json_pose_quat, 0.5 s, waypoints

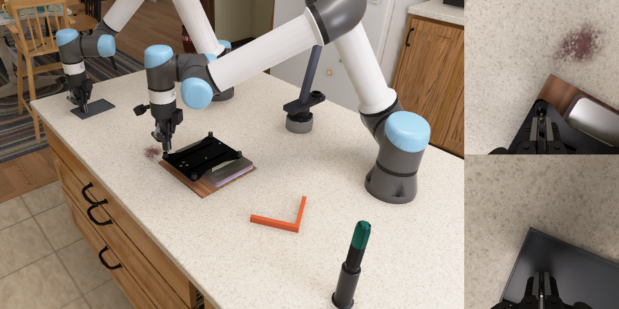R 574 -617 28, -1 0 -100, -87 -49 1, 2. L 522 -86 102, 0 0 -100, -87 -50 0, 6. Camera 1036 817 761, -54 -62 -57, -76 65 1
{"right": {"position": [0.574, -0.617, 0.028], "rotation": [0.001, 0.863, -0.506, -0.004], "gripper": 0.002}, "left": {"position": [0.522, -0.086, 0.102], "rotation": [0.002, 0.866, -0.500, 0.000], "gripper": 0.006}}

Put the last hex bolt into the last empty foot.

{"right": {"position": [0.573, -0.615, 0.047], "gripper": 0.000}, "left": {"rotation": [0.001, 0.866, -0.500, 0.000], "gripper": 0.000}}
